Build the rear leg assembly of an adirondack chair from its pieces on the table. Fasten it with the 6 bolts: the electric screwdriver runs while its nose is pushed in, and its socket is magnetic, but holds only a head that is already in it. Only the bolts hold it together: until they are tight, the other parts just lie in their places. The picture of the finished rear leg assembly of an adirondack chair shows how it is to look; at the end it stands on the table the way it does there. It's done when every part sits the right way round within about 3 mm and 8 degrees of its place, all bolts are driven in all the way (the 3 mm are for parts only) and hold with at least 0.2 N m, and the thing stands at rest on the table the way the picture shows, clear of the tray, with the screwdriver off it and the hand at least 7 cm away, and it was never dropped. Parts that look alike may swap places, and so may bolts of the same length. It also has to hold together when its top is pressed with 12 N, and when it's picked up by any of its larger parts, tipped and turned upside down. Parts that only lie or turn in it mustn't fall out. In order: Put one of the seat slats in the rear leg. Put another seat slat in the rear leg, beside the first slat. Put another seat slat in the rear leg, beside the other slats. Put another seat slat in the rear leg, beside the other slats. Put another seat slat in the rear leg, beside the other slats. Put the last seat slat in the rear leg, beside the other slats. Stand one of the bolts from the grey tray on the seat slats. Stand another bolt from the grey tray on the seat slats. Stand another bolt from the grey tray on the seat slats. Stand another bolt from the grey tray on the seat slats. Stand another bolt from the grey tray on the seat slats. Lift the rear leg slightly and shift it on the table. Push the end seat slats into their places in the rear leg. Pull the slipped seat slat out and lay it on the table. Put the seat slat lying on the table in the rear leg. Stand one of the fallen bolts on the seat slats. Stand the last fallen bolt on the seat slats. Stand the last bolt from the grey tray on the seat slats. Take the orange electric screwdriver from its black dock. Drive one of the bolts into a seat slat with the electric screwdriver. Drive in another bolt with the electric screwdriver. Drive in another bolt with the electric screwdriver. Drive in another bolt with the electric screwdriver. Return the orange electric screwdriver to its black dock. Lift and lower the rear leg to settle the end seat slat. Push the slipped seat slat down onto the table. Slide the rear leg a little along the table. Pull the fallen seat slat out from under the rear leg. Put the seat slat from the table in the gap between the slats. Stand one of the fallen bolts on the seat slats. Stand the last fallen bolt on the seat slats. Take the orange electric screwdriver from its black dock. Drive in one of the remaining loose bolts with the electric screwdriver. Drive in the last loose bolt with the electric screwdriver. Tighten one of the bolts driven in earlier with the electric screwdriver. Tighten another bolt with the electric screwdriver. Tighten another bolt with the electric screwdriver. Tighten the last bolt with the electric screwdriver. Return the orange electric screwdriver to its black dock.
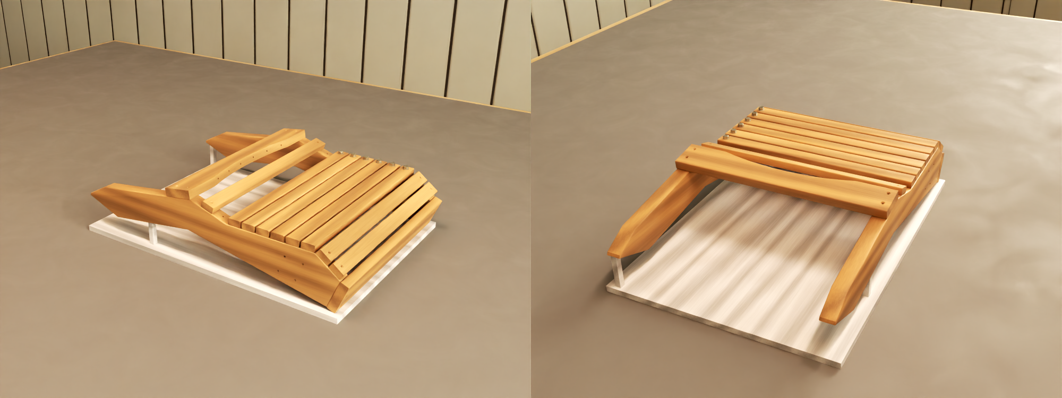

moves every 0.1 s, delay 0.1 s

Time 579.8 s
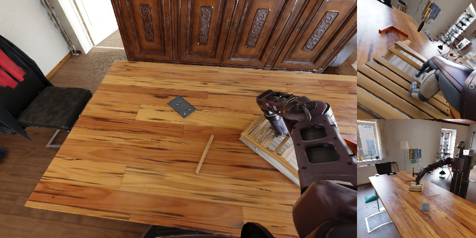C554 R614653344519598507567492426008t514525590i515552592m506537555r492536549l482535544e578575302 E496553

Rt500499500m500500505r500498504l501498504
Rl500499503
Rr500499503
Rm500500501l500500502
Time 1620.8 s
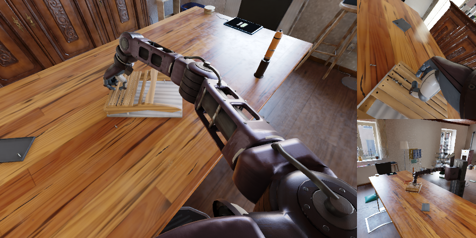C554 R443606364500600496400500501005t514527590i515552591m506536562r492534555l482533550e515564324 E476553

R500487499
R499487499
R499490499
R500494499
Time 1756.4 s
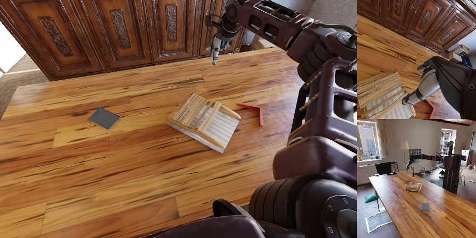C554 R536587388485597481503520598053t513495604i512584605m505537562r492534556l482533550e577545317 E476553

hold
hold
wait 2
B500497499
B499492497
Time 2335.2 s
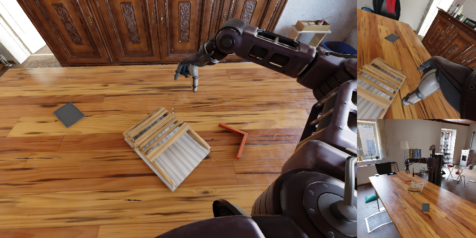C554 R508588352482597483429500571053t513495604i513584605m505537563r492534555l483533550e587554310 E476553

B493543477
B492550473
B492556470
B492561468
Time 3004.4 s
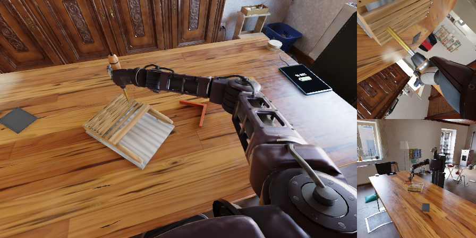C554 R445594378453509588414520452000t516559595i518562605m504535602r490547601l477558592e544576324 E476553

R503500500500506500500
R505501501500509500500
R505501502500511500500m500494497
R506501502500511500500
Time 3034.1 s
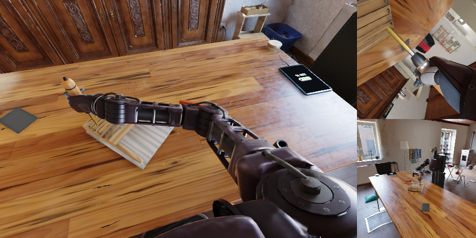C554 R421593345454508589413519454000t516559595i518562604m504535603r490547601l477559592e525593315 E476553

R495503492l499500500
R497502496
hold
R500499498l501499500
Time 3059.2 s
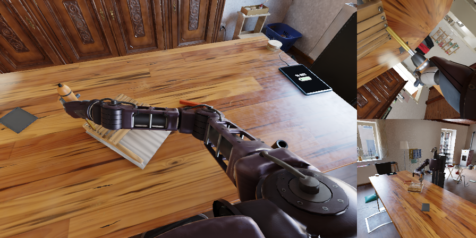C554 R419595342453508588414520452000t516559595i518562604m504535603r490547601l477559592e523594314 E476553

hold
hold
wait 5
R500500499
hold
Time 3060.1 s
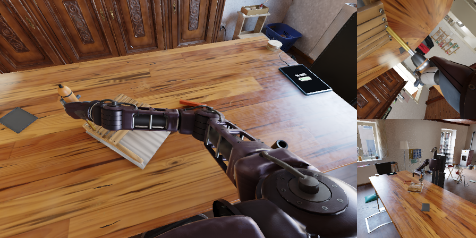C554 R419596342453508588414520452000t516559595i518562604m504535603r490547601l477559592e523595314 E476553

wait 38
Rm500493496
hold
hold
hold
hold
hold
Rm500494497
hold
hold
hold
hold
hold
hold
hold
hold
hold
hold
hold
hold
hold
hold
hold
hold
hold
hold
hold
hold
Rm500493496
hold
hold
hold
hold
Rm500494497
hold
hold
hold
hold
hold
hold
hold
hold
hold
hold
hold
hold
hold
hold
R499500498
R499501498
Rm500493496
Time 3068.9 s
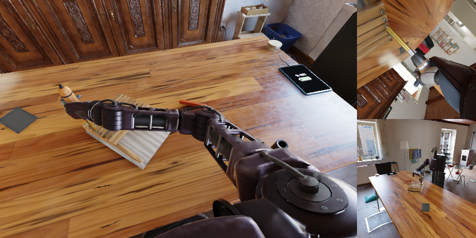C554 R419596342453508588414520452000t516559595i518562604m504535603r490547601l477559592e523595314 E476553

R500500498
R500500498
R500501498
hold
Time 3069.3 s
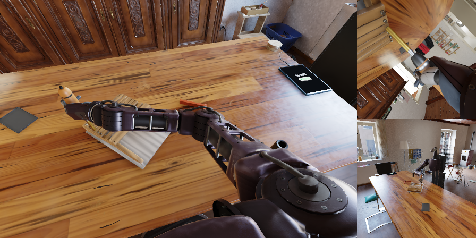C554 R419597342453508588414520452000t516559595i518562604m504535602r490547601l477559592e523595313 E476553

Rm500494497
R500501499500500500500
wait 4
R499502499
R499503498
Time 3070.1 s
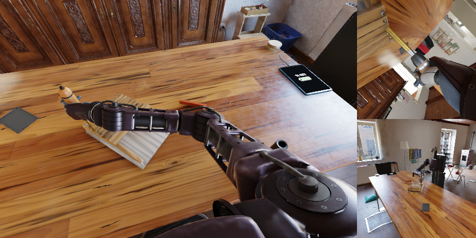C554 R419597342453508588414520452000t516559595i518562604m504535603r490547601l477559592e523595314 E476553

hold
R500503499
R500504499
R500504499500501500500
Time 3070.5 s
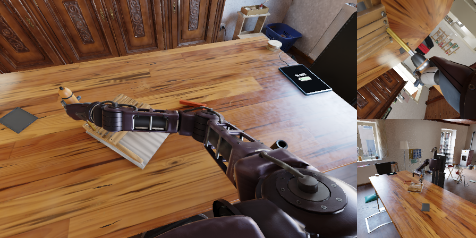C554 R419597342453508588415520452000t516559595i518562604m504535603r490547601l477559592e523595313 E476553

hold
R499504499
hold
hold
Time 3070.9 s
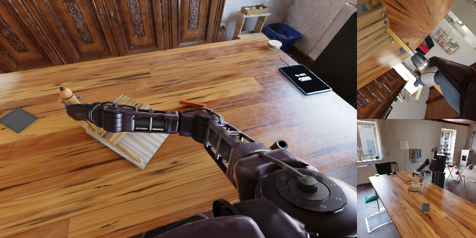C554 R419598342453508588414520453000t516559595i518562604m504535603r490547601l477559592e523596313 E476553

R500504499
hold
R500504499
R500504499
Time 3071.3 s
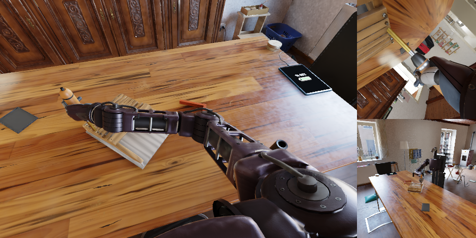C554 R419598342453508588414520453000t516559595i518562604m504535603r490547601l477559592e523596313 E476553

hold
R500505499500501500500
hold
hold
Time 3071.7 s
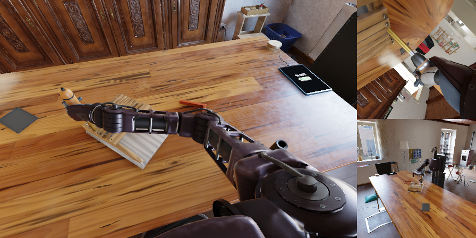C554 R419598342454508588414519453000t516559595i518562604m504535603r490547601l477559592e523596313 E476553

Rm500493496
R499504499
hold
R499505499
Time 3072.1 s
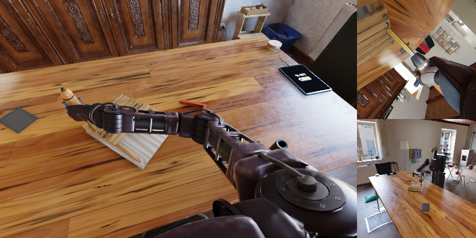C554 R419599342454508588414519453000t516559595i518562604m504535602r490547601l477559592e523597313 E476553

hold
R499500499500500500500i500485497m500494497
R499499499
hold
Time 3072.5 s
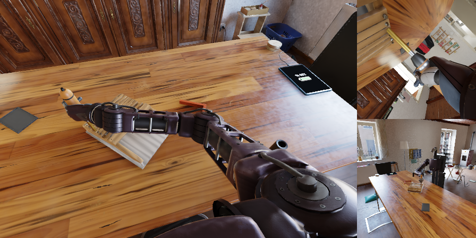C554 R418598342453509588414519453000t516559595i518562605m504535603r490547601l477559592e523596313 E476553

hold
hold
Rt504524479
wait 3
Rt504525478
hold
hold
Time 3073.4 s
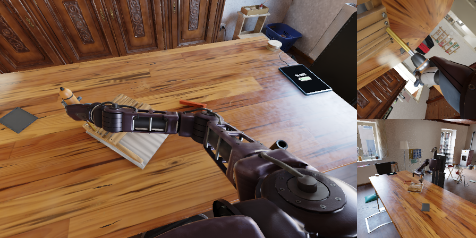C554 R418598342454509588414519453000t516558595i518562605m504535603r490547601l477559592e523596313 E476553

hold
hold
hold
hold
hold
Rt504525477
hold
hold
hold
Rt504524478
hold
Ri499484496
hold
hold
Rl501500500
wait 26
Rl499500500
hold
hold
Rl501499500
hold
Ri499484496
hold
hold
Rt505524479
hold
hold
Rt505525478
hold
hold
hold
hold
hold
Rt505525477
hold
hold
hold
hold
hold
Rl501500500
hold
hold
hold
hold
hold
hold
R500501499
R500500499
R500499499
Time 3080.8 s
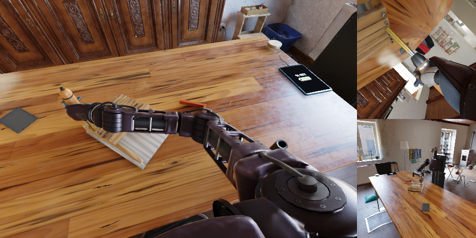C554 R418598342454509588414519453000t516559595i518562605m504535603r490547601l478559592e523596313 E476553

R499498499
R499497498
R499497498500500500500
R500496498
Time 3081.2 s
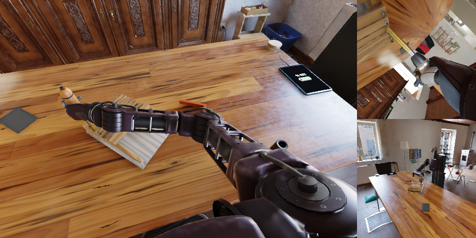C554 R419598342454509588414519453000t516559595i518562605m504535603r490547601l478559592e523596313 E476553

hold
R500495498
hold
hold
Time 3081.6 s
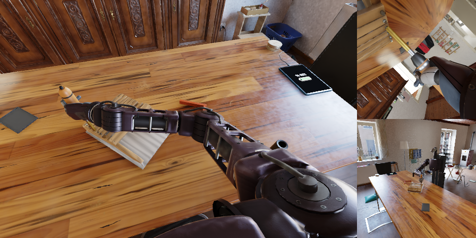C554 R419597342454508588414519453000t516559595i518562605m504535603r490547601l478559592e523596313 E476553

hold
hold
hold
hold
hold
Rl499500500
hold
Rt504524478
Rl501499500
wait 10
R499497499
R498496499
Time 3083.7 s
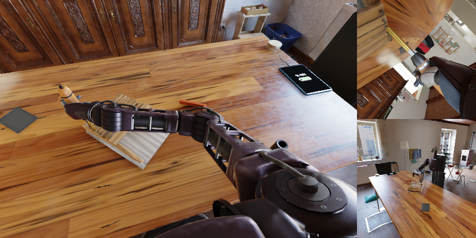C554 R419597342454508588414519453000t516559595i518562605m504535603r490547601l477558592e523596313 E476553

R496494500
R494494502500499500500
R493495503
R493498504
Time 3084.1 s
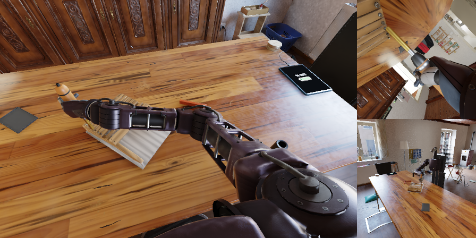C554 R417595343453508588414519452000t516559595i518562605m504535603r490547601l477558592e522594314 E476553

R492499504
R492499504
R491498503
R492499503
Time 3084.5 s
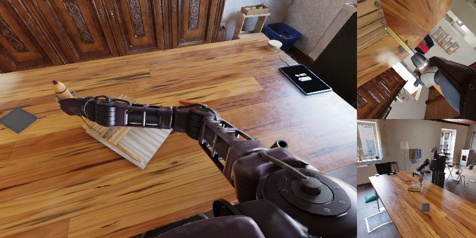C554 R414595345453508588414519452000t516559595i518562605m504535603r490547601l477558592e519593314 E476553

R494499502
R496499501
hold
hold
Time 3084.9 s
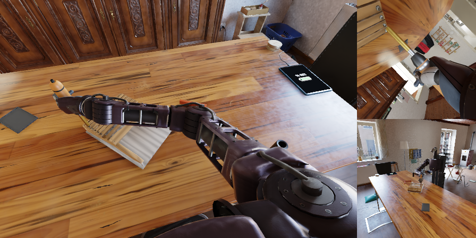C554 R412595346453508588414519452000t516559595i518562605m504535603r490547601l477558592e516592314 E476553

hold
hold
hold
hold
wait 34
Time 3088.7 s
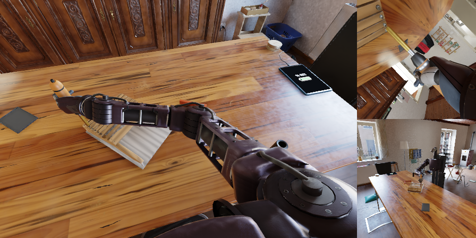C554 R412595346453508588414519452000t516559595i518562605m504535603r490547601l477558592e516592314 E476553

hold
hold
hold
hold
hold
hold
hold
hold
Rt504524479
hold
hold
hold
Rt504525478
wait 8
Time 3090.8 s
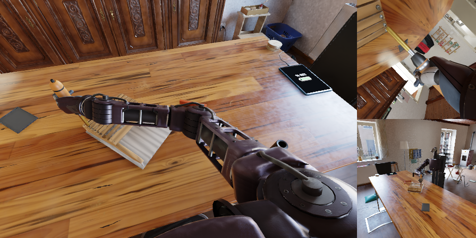C554 R412595346453508588414519452000t516558595i518562605m504535603r490547601l477558592e516592314 E476553

hold
Rt504525477
hold
hold
Rl499500500
hold
hold
Rl501499500
Rt504524478
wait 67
Ri499484496
hold
hold
Rt505524479
hold
hold
hold
Rt505525478
hold
Ri499485497
R500500498
hold
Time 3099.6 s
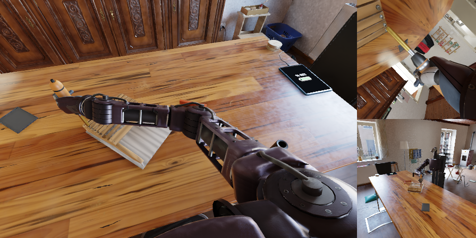C554 R412595346453508588414519452000t516558595i517562605m504535603r490547601l477557592e516592314 E476553

R501501498
R501502498
R501503499
R500502499
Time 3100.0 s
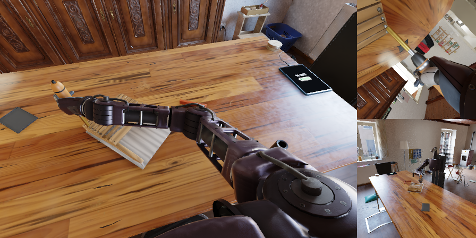C554 R412596346453508588414519452000t516558595i517562605m504535603r490547601l477557592e517592314 E476553

R500501499
R500501498t505525477
R500501498l499500500
R500501498
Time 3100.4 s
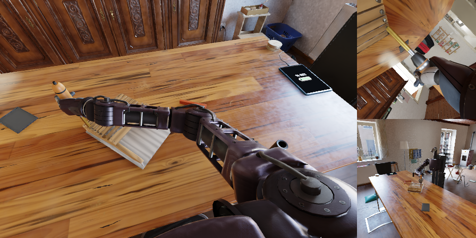C554 R412596346453508588414519452000t516558595i517562605m504535603r490547601l477557592e517593313 E476553

Ri500484496
R500502499t504524478l501500500
Rl501499500
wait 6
R500503499
R500504499
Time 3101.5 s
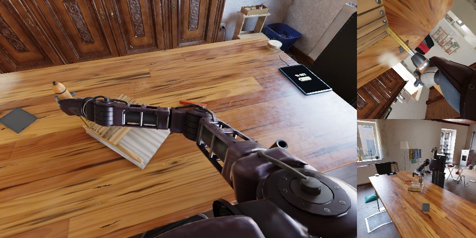C554 R412597346453509588414519452000t516559595i517562605m504535603r490547601l477557592e517593313 E476553

hold
hold
R500504499
hold
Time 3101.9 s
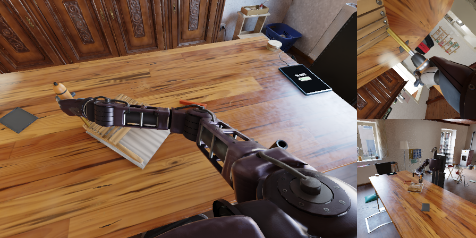C554 R412597346453509588414519452000t516559595i517562605m504535603r490547601l477557592e517593313 E476553

R500503499
R500503499
R500504499500501500500
hold
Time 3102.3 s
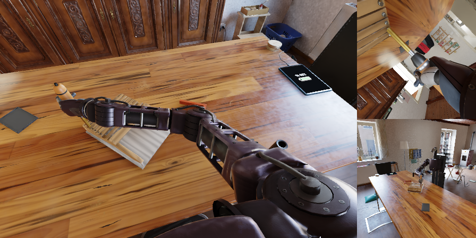C554 R412598346453508588414519452000t516559595i517562605m504535603r490547601l477557592e517594313 E476553

R499504499
R499504499
hold
R500504499
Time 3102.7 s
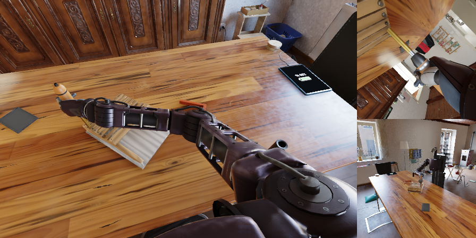C554 R412598346453509588414519453000t516559595i517562605m504535603r490547601l477557592e516594313 E476553

R500504499
R500505499
hold
hold
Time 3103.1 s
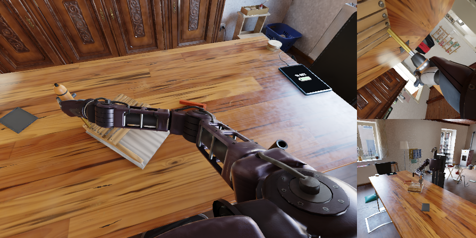C554 R412598346453509588414519453000t516559595i517562605m504535603r490547601l477557592e516594313 E476553

hold
R500504499500501499500
R500505499
hold
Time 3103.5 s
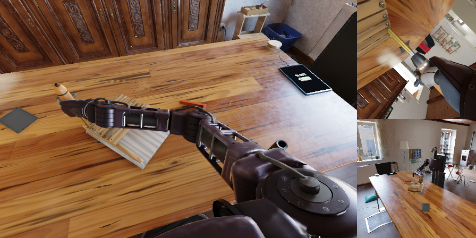C554 R412598346454509588414519453000t516559595i517562605m504535603r490547601l477557592e516594313 E476553

hold
hold
hold
R500505498
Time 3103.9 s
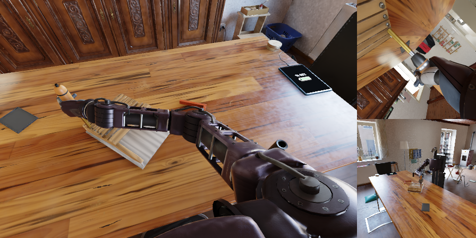C554 R412599346454509588414519453000t516559595i517562605m504535603r490547601l477557592e516594312 E476553

R500505498501501500500
hold
R499499499499500500500
hold
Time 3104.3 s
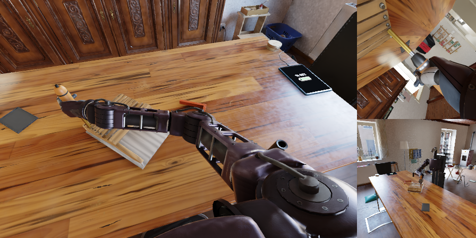C554 R412599346454509589413519454000t515559595i517562605m504535603r490547601l477557592e516595312 E476553

hold
hold
R500502498
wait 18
Rt505524479
hold
hold
Rt504525478i500485497
hold
hold
hold
hold
hold
hold
hold
hold
hold
hold
Rm500494497
hold
hold
Rt505525477
hold
hold
hold
hold
Rt504524478
hold
hold
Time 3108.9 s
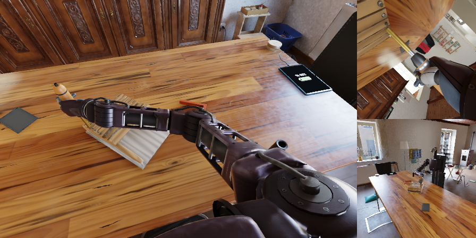C554 R412598346454509588414519453000t516559595i517562605m504535603r490547601l477557592e516594313 E476553

hold
hold
hold
hold
hold
hold
hold
hold
hold
Rl501500500
hold
hold
hold
hold
hold
hold
hold
hold
Rt504524479
hold
Rm500493496l500501500
hold
hold
Rm500494497
Rt505525478
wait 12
R500500498
R500499498
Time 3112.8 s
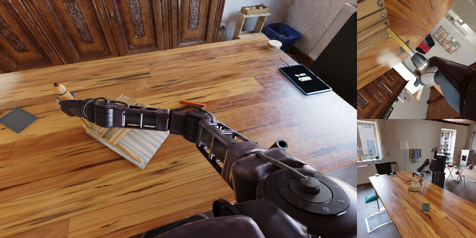C554 R412598346454509588414519453000t516558595i517562605m504535603r490547601l477558592e516594313 E476553

R499498498
R499498498
R499497498
R500497498500500500500
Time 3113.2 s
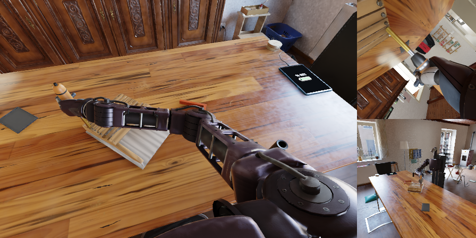C554 R412598346454509588414519453000t516558595i517562605m504535603r490547601l477558592e516594312 E476553

R500496498t504525477
hold
R500496499
hold
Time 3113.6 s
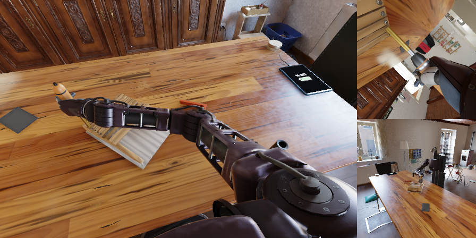C554 R412597346454509588414519453000t516559595i517562605m504535603r490547601l477558592e517594313 E476553

hold
R500499499t504524478
hold
hold
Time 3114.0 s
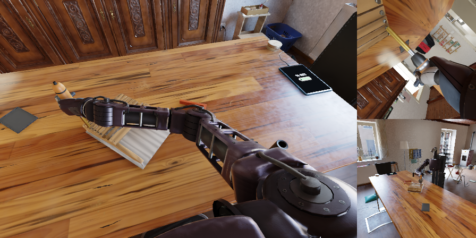C554 R412597346454509588414519453000t516559595i517562605m504535603r490547601l477558592e516593313 E476553

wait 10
Ri500485496
Rt504524479
Rm500493496
R499497499i500485497
R498495499
R497493499501499499500t504525478
R496493499m500494497
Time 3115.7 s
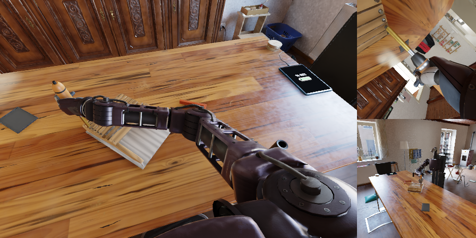C554 R412596346454509588414519453000t516558595i518562605m504535603r490547601l477558592e516593313 E476553

R494495501
R493497502
R494498502
R496498501
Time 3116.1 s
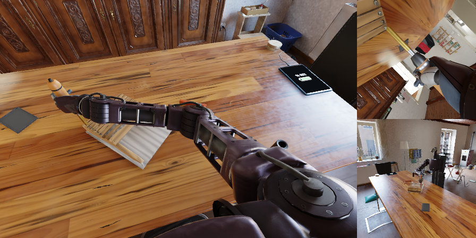C554 R410595347453508588414520453000t516558595i519562605m504535603r490547601l477558592e514591314 E476553

hold
hold
R500499499
hold
hold
Rt504525477
hold
hold
Rt504524478
hold
hold
Rl501500500
hold
Rm500493496
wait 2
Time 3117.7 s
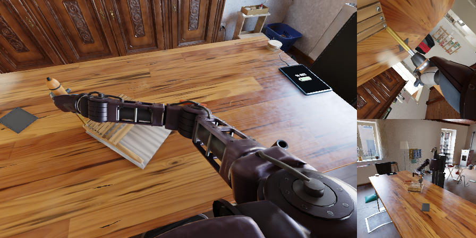C554 R409594348453508588414520453000t516559595i518562605m504535603r490547601l478558592e513590314 E476553

hold
Rm500494497
hold
hold
hold
hold
hold
hold
Rt503524479
hold
hold
hold
Rt504525478
hold
hold
hold
hold
hold
hold
hold
hold
hold
hold
Rt504525477
hold
hold
Rt504524478
hold
hold
hold
hold
hold
hold
hold
hold
hold
Ri498484496
Rm500493496
hold
Rt504524479
Rm500494497
hold
Ri500485497
Rt504525478l499500500
hold
hold
Rl501500500
Rl501499500
hold
Rl501500500
Rl500501500
hold
hold
hold
hold
Rt504525477
hold
hold
Rt504524478
hold
hold
hold
hold
hold
hold
hold
hold
Rt504524479
hold
hold
hold
Rt504525478
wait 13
Rt504525477
hold
hold
Rt504524478
hold
hold
hold
hold
hold
hold
Rm500493496
hold
hold
hold
Rm500494497
Rt504524479
hold
hold
hold
hold
Rt504525478
hold
hold
hold
hold
hold
hold
hold
hold
hold
hold
hold
R499500499
R499501499t504525477
R499502499
R500502499
